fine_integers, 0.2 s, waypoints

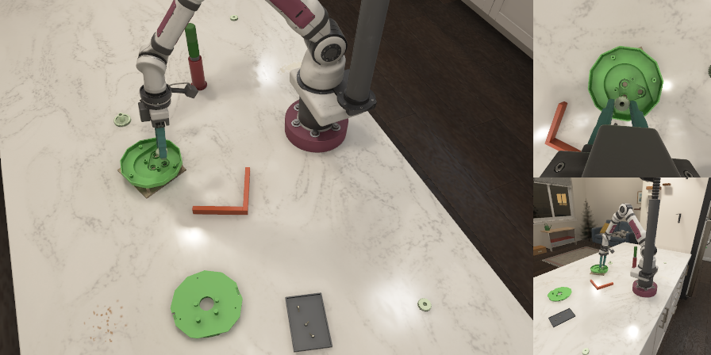R 413 -35 73, 14 10 -99, -8 -99 -11, 28. Camera 464 763 943, -23 -56 -80, -92 39 -1
41280,-3497,7327,-30252,1269,-1998,2793

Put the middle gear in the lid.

41238,-3591,6227,-30253,1369,-2011,0
